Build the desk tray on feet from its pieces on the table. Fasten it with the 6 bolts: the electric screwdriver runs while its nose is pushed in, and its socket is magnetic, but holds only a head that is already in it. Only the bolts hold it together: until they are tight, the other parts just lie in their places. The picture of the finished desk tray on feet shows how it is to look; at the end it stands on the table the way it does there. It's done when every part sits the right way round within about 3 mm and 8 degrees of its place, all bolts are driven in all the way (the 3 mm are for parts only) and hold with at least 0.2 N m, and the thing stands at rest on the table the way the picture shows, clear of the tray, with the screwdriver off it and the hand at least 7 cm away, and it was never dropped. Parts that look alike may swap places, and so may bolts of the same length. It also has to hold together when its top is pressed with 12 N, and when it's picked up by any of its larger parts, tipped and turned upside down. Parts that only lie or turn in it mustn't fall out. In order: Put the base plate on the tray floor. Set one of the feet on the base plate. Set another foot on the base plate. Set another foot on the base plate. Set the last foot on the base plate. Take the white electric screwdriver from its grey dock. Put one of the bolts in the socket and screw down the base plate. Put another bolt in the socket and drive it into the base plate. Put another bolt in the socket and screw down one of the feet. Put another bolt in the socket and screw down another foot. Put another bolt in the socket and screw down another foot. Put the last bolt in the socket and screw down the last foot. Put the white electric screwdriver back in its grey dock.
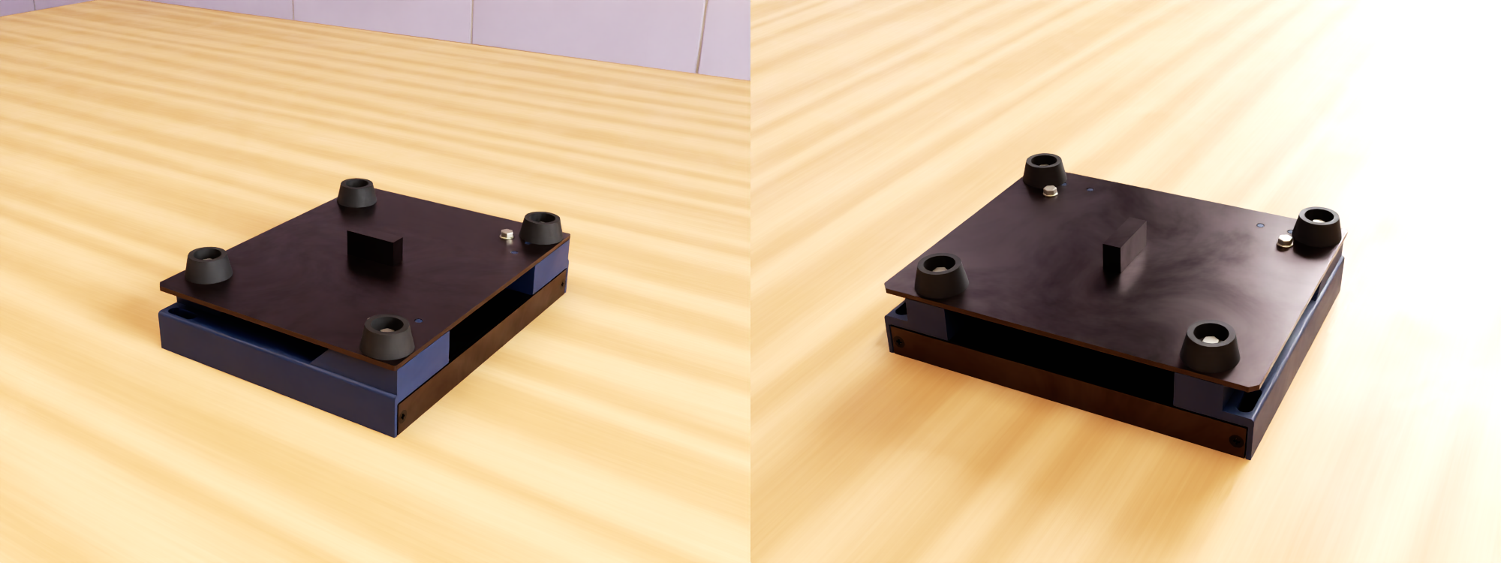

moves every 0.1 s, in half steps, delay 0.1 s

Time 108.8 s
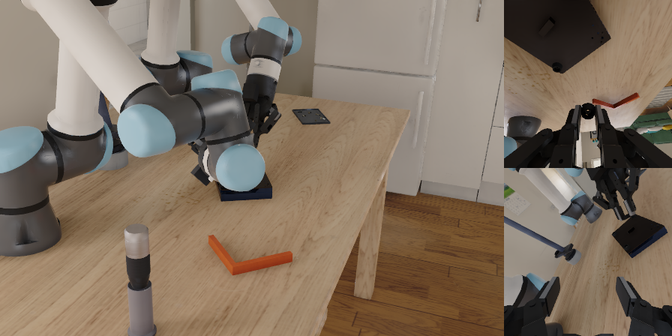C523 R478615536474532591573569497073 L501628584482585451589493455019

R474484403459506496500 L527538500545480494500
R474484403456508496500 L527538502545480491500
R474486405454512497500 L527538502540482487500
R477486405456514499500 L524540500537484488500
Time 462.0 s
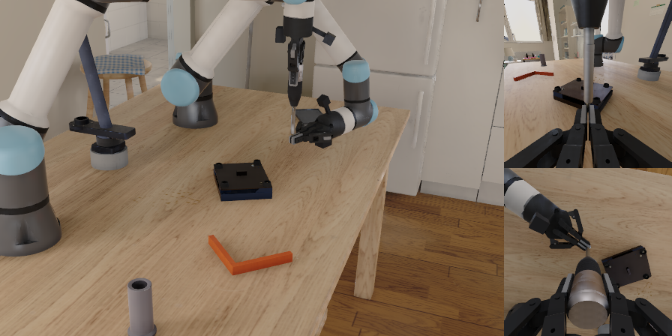C523 R530601635500600500479500402037 L532643636423508436436499577002

R500502500
hold
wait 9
R500500497
hold
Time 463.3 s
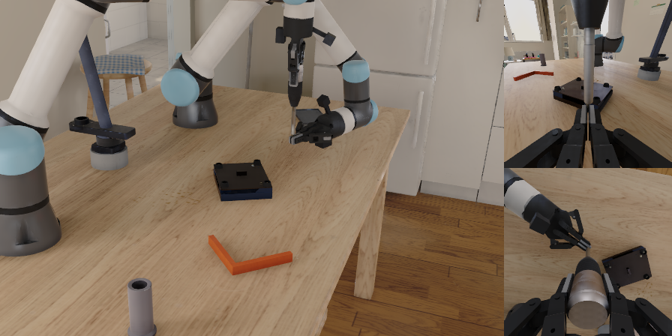C523 R530601635500600500479500402037 L532643636423509436436499577002

hold
R500498500
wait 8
R500498500500504500500
R500498500500532500500
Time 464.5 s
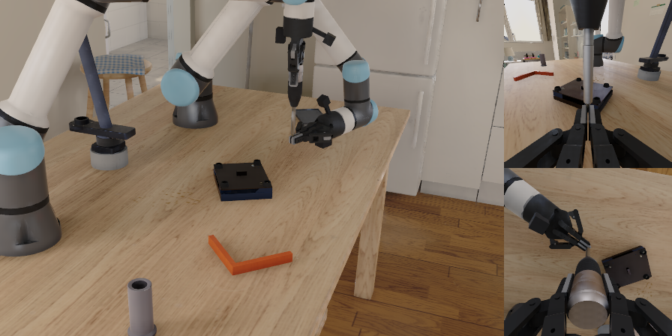C523 R530601635500600500479500402037 L532643636423508436436499577002

R502498501500566500500
R502498501500582500500
R500500500500582500500
R500500500498552499500
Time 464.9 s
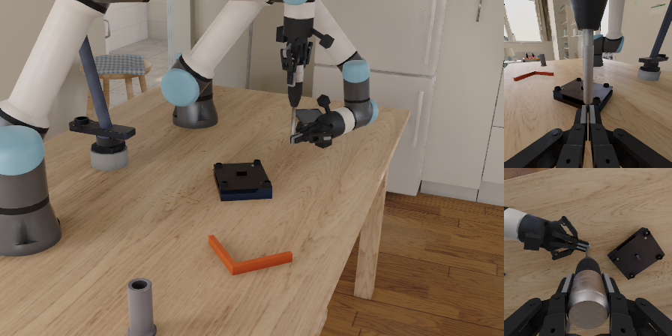C523 R530602635499600500441500419037 L532643636423508436436499577002

R500500500498512499500
R500500500500494500500
R500500500500492500500
R500498500500494500500
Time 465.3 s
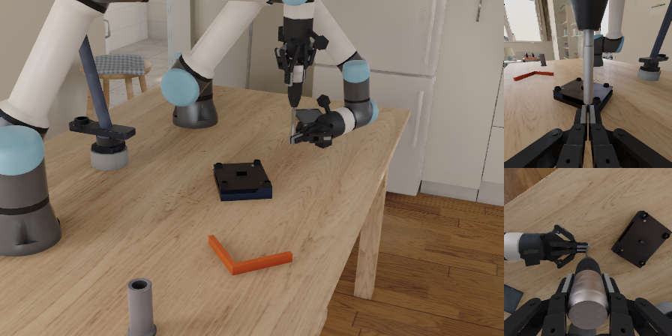C523 R530602635500600500426500433037 L532643636423508436436499577002

R500496500
hold
R500496500
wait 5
L500502500500500500514
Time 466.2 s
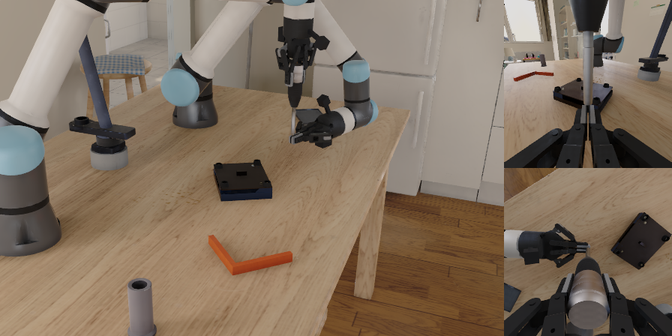C523 R530602635500600500428500431037 L532643636423508436436499577002

L500502500500500500508
hold
hold
hold
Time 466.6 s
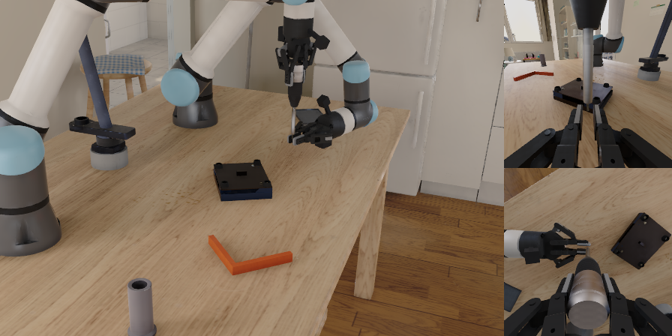C523 R530602635500600500428500431037 L532643636423508436436499577014

hold
hold
hold
hold
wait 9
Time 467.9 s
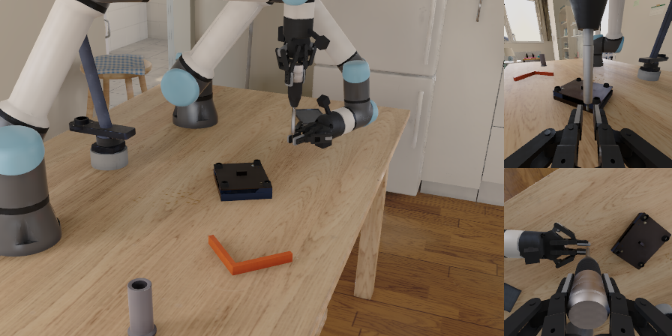C523 R530602635500600500428500431037 L532643636423508436436499577014

hold
hold
hold
hold
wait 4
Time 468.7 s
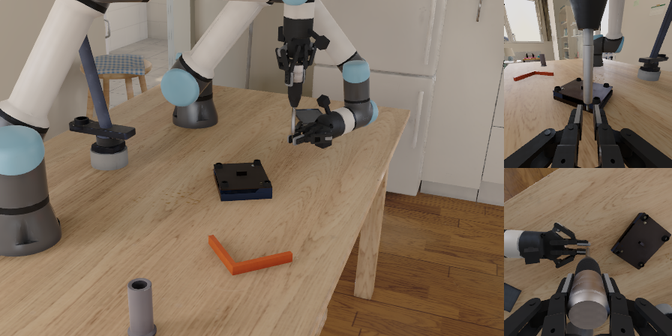C523 R530602635500600500428500431037 L532643636423508436436499577014

hold
hold
hold
hold
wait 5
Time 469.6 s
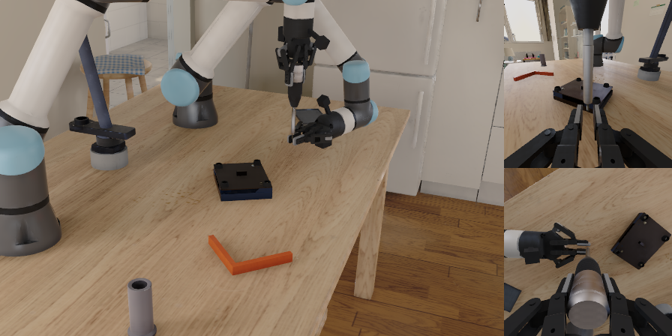C523 R530602635500600500428500431037 L532643636423508436436499577014

hold
hold
hold
hold
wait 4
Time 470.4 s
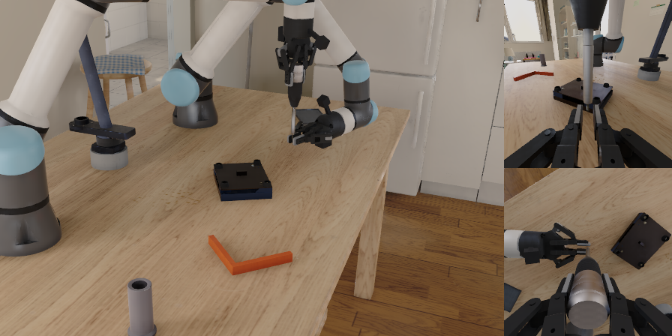C523 R530602635500600500428500431037 L532643636423508436436499577014

hold
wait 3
R498496499 L503498503
R494492495 L509498508
R488488489500496500500 L515498519500502494503
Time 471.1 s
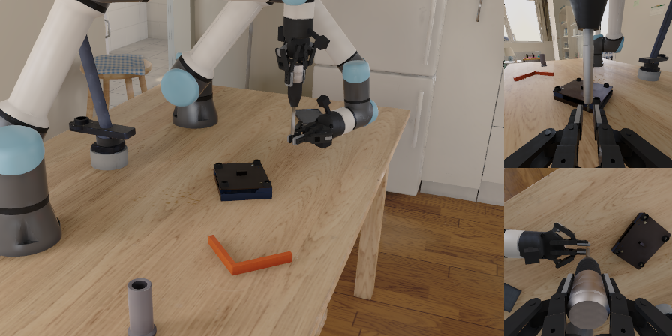C523 R530602635500600500428500431037 L532643636423508436436499577014

R480486480500488500500 L521498537496502486500
R470484468498480499500 L525496556493504475500
R462482456498472499500 L530498575490506462495
R454484449500464500500 L531498589490508454500
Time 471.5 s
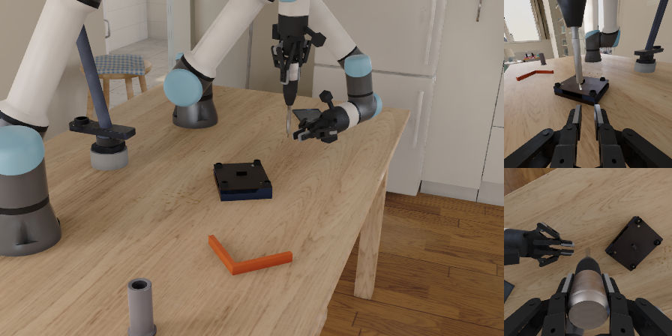C523 R526599630500600500434500425037 L537643644423514437438508578017

R451488447500458500500 L528498596491510447500
R448492444500456500500 L529496600495512442500
R449494442499456502500 L529498600499512443500
R452494442499456502500 L528502599502514443500
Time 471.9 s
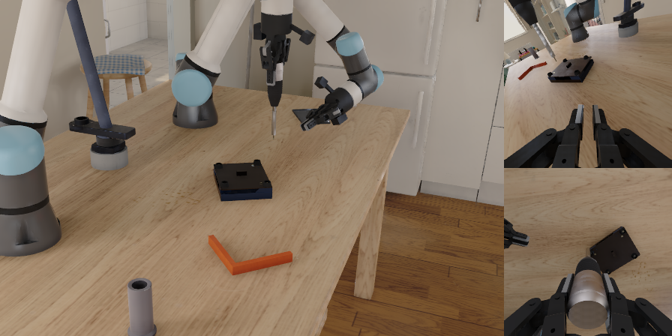C523 R515597618501600501460501408037 L544642665430538440452536580012

R451492441497454500500 L527502600505516443500
R451496438497456500500 L525500599511514445500
R451500441499456502500 L527496600515514447500
R452506445500458500500 L529494600519516448500
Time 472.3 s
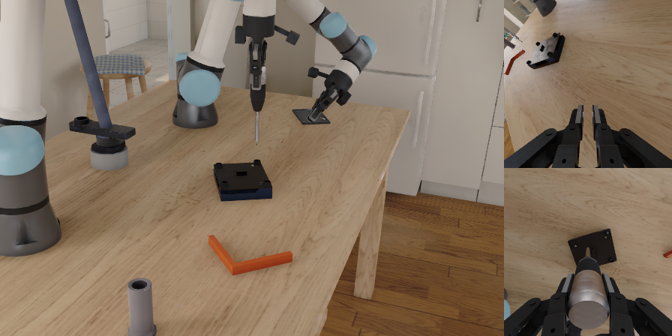C523 R504596605501600500493500400037 L549643686446565447477549584012

R456516451500460500500 L529498597522514450500
R459526453497462500500 L528506596524512454500
R460534457497466500500 L526512597528512458500
R465538464499472502500 L525520596533512460500
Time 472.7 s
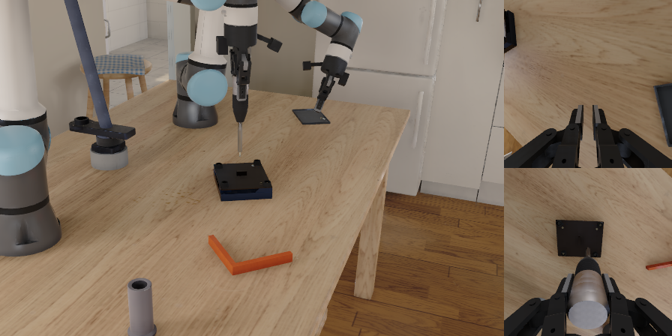C523 R494600594501600500525500403037 L556643708469587462502541591012

R473536473499478502500 L526530597534512461500
R485530481498486499500 L526536592533510465500
R492520491500494500500 L522534581531506471500
R497512497 L518526564527504476500
